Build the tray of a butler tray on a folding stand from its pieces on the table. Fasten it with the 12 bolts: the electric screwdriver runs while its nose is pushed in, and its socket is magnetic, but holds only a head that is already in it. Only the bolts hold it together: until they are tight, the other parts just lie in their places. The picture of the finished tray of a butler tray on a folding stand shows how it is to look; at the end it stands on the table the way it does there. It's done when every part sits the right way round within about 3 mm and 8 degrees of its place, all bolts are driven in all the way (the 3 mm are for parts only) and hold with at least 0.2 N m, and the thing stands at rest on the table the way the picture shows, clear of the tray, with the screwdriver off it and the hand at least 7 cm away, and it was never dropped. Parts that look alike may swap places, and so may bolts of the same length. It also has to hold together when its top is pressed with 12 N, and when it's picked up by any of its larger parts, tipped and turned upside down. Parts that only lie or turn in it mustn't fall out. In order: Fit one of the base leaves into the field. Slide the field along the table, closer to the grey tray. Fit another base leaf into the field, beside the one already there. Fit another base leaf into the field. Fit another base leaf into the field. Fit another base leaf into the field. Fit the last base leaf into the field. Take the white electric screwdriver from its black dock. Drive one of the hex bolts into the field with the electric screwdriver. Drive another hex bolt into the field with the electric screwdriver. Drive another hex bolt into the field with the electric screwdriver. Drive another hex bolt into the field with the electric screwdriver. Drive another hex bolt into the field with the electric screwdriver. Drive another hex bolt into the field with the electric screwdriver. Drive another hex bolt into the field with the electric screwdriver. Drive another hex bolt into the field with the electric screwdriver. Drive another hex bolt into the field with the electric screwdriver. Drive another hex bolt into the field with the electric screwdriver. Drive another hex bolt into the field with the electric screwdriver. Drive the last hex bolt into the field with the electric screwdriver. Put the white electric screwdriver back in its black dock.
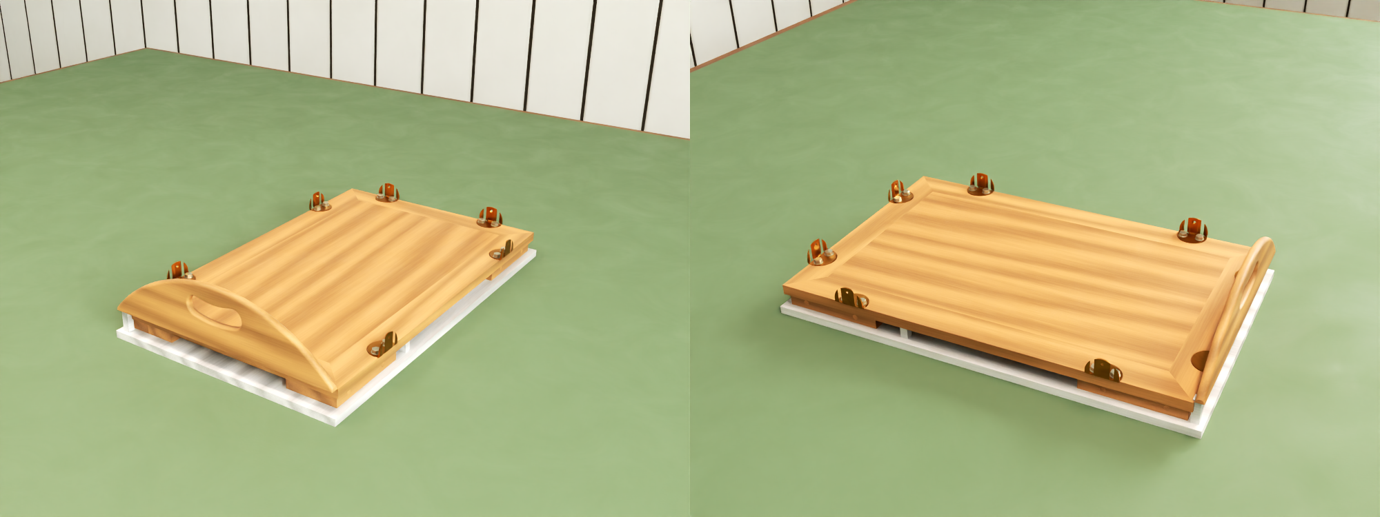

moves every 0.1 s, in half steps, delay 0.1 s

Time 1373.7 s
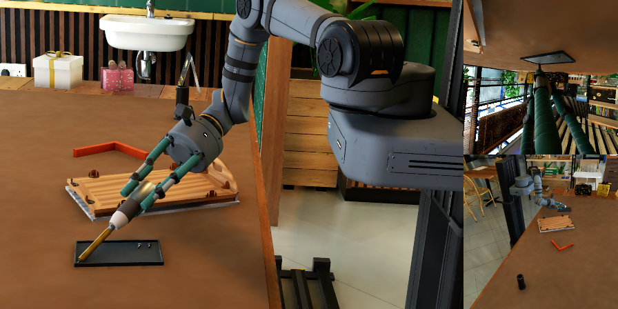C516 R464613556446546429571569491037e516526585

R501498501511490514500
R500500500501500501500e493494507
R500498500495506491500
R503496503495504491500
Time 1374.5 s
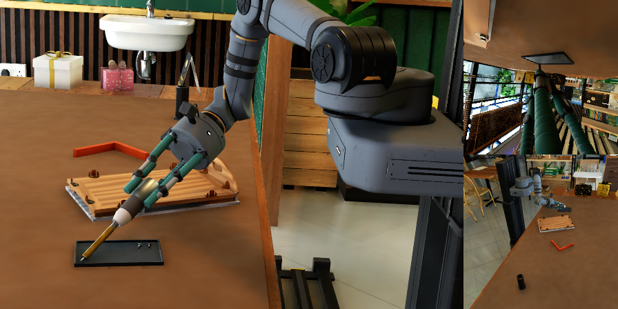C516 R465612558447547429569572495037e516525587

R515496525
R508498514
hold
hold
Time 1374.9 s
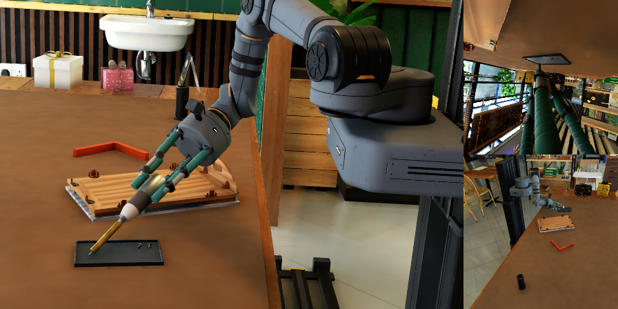C516 R468611562447546429569572495037e518525590

hold
hold
hold
hold
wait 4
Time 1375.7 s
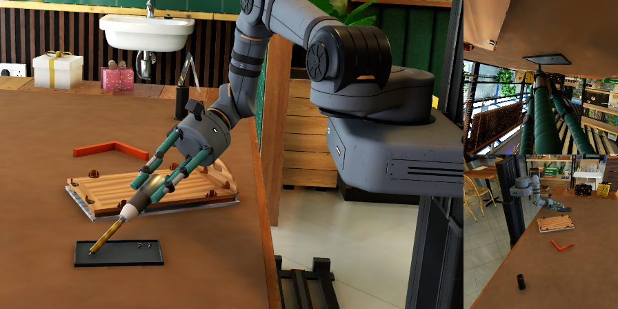C516 R467611562447546429569572495037e518525590

hold
hold
hold
hold
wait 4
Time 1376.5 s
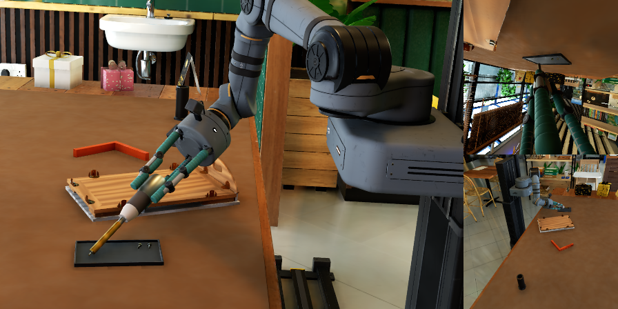C516 R467611562447546429569572495037e518525590

hold
hold
hold
hold
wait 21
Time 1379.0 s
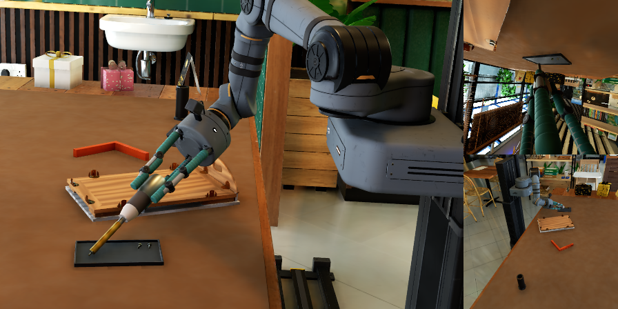C516 R467611562447546429569572495037e518525590

hold
hold
hold
hold
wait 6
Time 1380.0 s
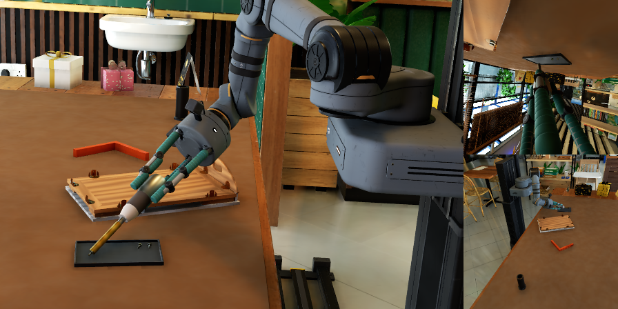C516 R467611562447546429569572495037e518525590

hold
hold
hold
hold
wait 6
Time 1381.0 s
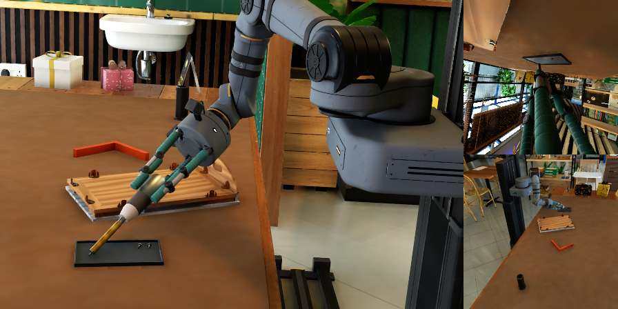C516 R467611562447546429569572495037e518525590

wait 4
R500496503
R497486508501500499500
R494474517504500496500
R489456524512500492500
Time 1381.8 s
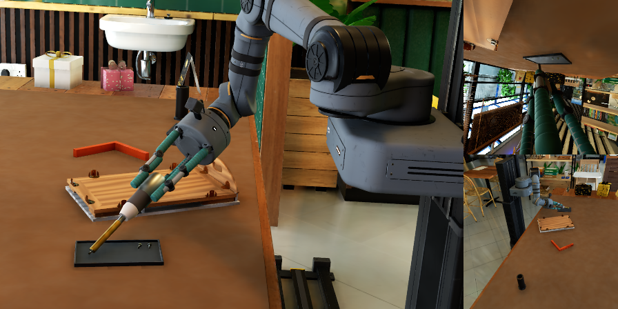C516 R467610563447547430570572495037e518524589

R483442532516500491500
R480432540519500488500
R477430552522500485500
R474436560525500482500
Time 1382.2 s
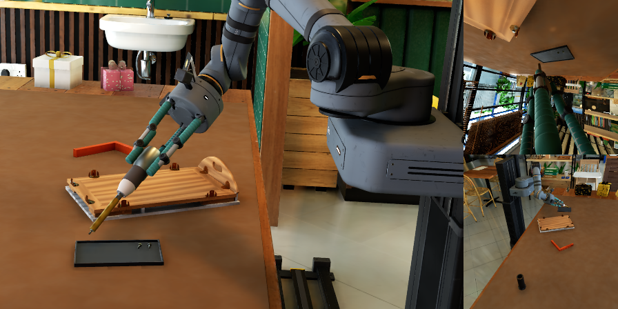C516 R464599570451559436575566503037e517510584

R471444563525500482500
R470452561525500482500
R467458561527502482500
R463464557527502482500
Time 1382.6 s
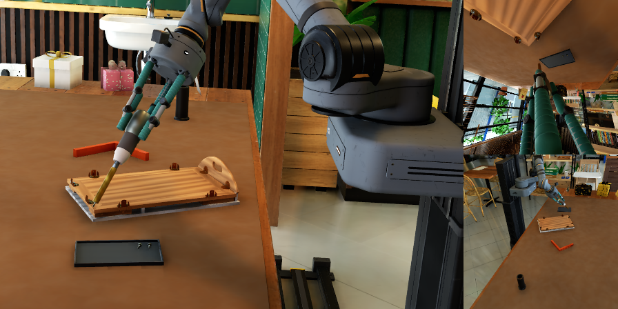C516 R458586583462577449584552515037e512499578

R460470554527500482500
R460476554527500482500
R463482554527500482500
R463488551529500484500
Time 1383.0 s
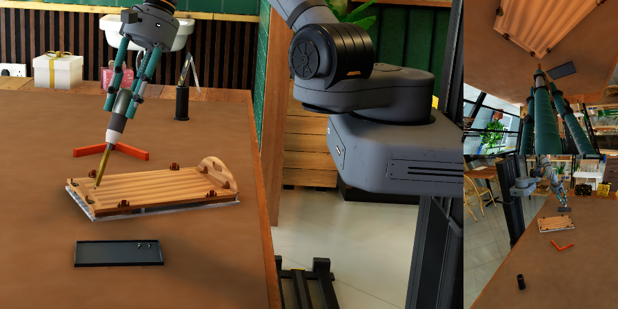C516 R450580595475591467591534524037e504496576

R462492550529500484500e453520497
R460496548527500482500
R460500551526500484500
R464502561523500487500
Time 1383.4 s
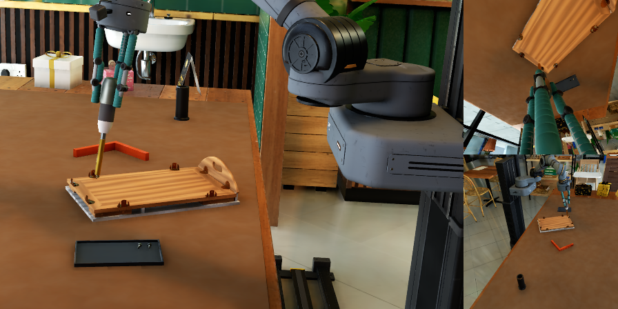C516 R442578606489599487594514530037e493499576

R471502566517500489500
R479502569511500495500
R485502563
R490500548501500501500
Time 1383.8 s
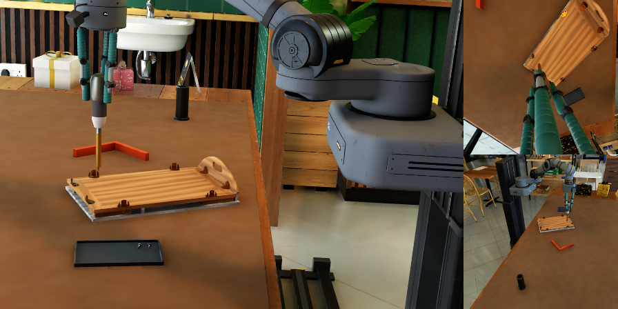C516 R435579620499600501595501531037e483505583

R495500530
R498498513
hold
hold
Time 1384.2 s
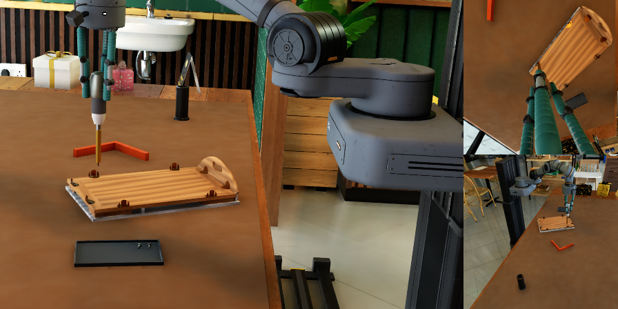C516 R434579628498600501595501531037e481507590

R500498500501500499500
hold
hold
R501498499
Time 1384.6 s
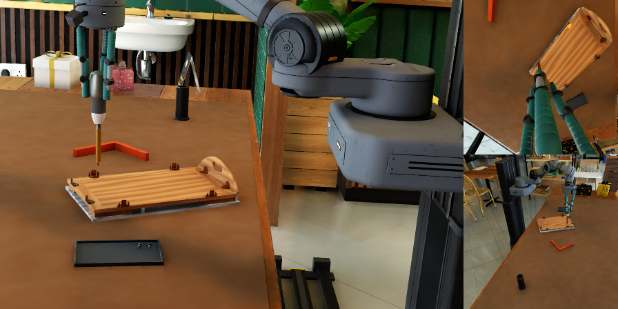C516 R434579628499600502595500531037e481507590

hold
hold
hold
hold
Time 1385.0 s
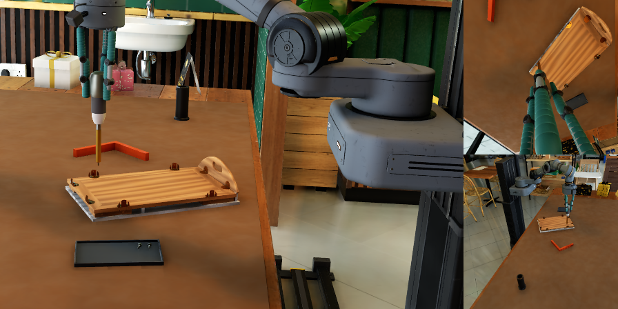C516 R434579627499600502595500531037e481507590

hold
hold
hold
hold
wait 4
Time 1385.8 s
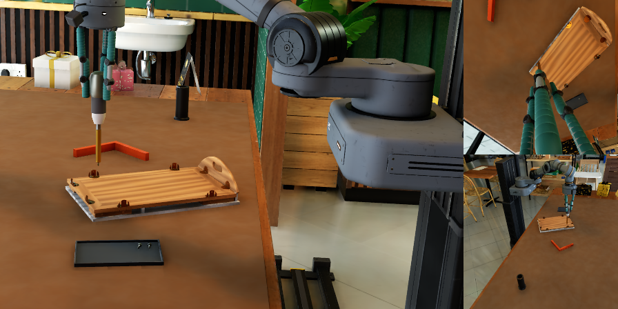C516 R434579627499600502595500531037e481507590

hold
hold
hold
hold
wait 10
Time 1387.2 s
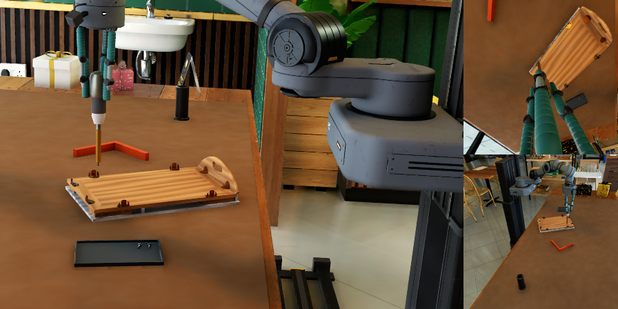C516 R434579627499600502595500531037e481507590

hold
hold
hold
hold
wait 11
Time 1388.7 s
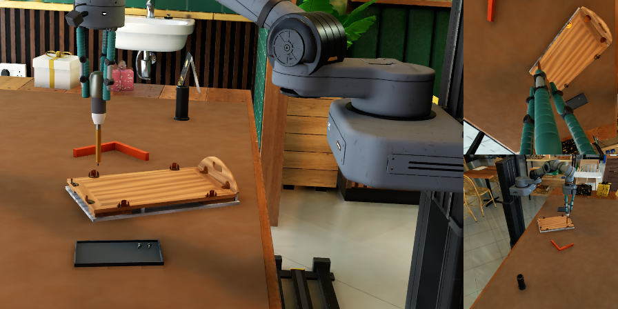C516 R434579627499600502595500531037e481507590

hold
hold
hold
hold
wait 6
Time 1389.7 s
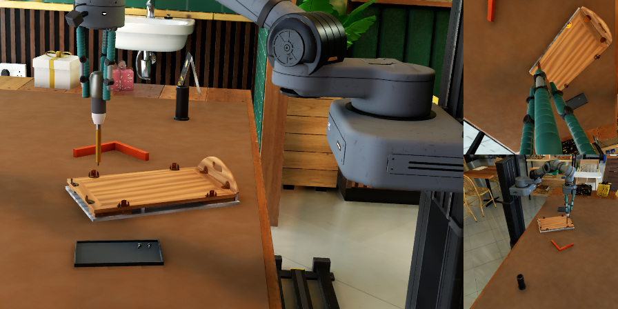C516 R434579627499600502595500531037e481507590

hold
hold
hold
hold
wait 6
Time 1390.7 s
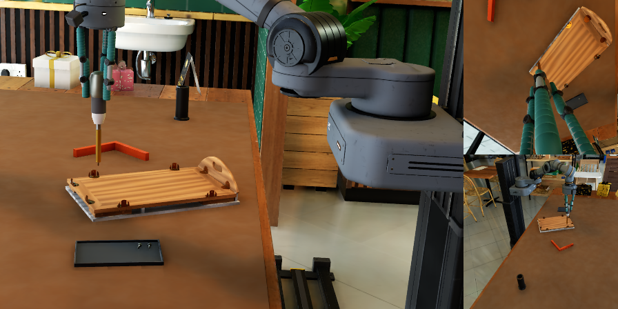C516 R434579627499600502595500531037e481507590

hold
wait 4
R500502497
R499508496
R500510494
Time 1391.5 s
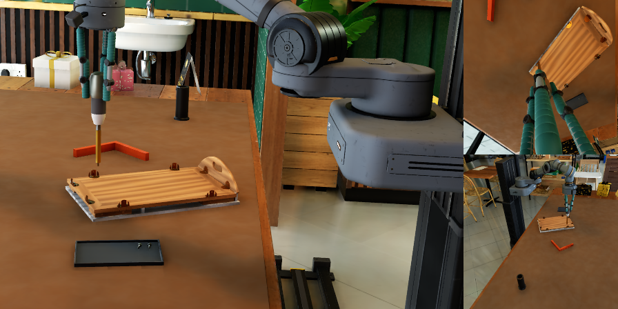C516 R434580627499600502595501531037e481507589

R500508494
R500508497
R500510500
R500510503
